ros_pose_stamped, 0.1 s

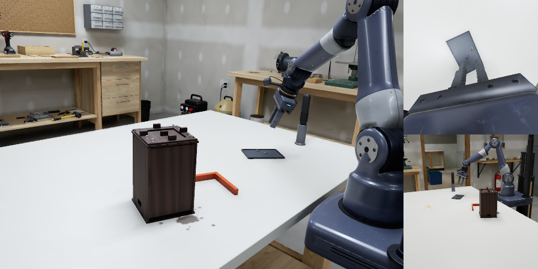R 500 -214 135, 36 0 -93, 67 -70 26, 24. Base. Camera -118 867 436, 64 -71 -29, -73 -68 6
pose: {position: {x: 0.4999, y: -0.2142, z: 0.1352}, orientation: {x: 0.906, y: 0.382, z: 0.167, w: 0.071}}
gripper: {position: 0.0238}
base: {forward: 0.0000, left: 0.0000, turn_left: 0.000}

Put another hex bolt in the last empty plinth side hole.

pose: {position: {x: 0.5000, y: -0.2150, z: 0.1305}, orientation: {x: 0.940, y: 0.275, z: 0.201, w: 0.027}}
base: {forward: 0.0001, left: 0.0001, turn_left: 0.000}
